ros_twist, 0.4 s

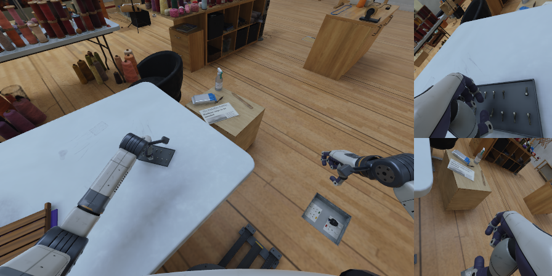R 419 -449 129, 0 0 -100, 100 0 0, 26, tips 16 18 107, 16 76 107, 6 44 75, -10 40 66, -21 39 59. L 605 231 30, 1 -1 -100, -97 -23 -1, 7, tips 18 -32 106, 18 -63 108, 6 -44 74, -10 -40 66, -21 -39 59. Base. Head -3 49. Camera 128 -4 683, 65 -3 -76, -5 -100 0

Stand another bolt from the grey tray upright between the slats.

right_twist: {linear: {x: 0.000, y: 0.000, z: 0.000}, angular: {x: 0.00, y: 0.00, z: 0.00}}
right_gripper: {position: 0.026}
right_thumb: {thumb_x: 0.000, thumb_y: 0.000, thumb_z: 0.000}
right_index: {index_x: 0.000, index_y: 0.000, index_z: 0.000}
right_middle: {middle_x: 0.000, middle_y: 0.000, middle_z: 0.000}
right_ring: {ring_x: 0.000, ring_y: 0.000, ring_z: 0.000}
right_little: {little_x: 0.000, little_y: 0.000, little_z: 0.000}
left_twist: {linear: {x: 0.022, y: -0.009, z: -0.006}, angular: {x: 0.00, y: -0.02, z: -0.86}}
left_gripper: {position: 0.007}
left_thumb: {thumb_x: 0.000, thumb_y: 0.000, thumb_z: 0.000}
left_index: {index_x: 0.000, index_y: 0.000, index_z: 0.000}
left_middle: {middle_x: 0.000, middle_y: 0.000, middle_z: 0.000}
left_ring: {ring_x: 0.000, ring_y: 0.000, ring_z: 0.000}
left_little: {little_x: 0.000, little_y: 0.000, little_z: 0.000}
cmd_vel: {linear: {x: 0.000, y: 0.000}, angular: {z: 0.000}}
head: {pan: 0.00, tilt: 0.00}
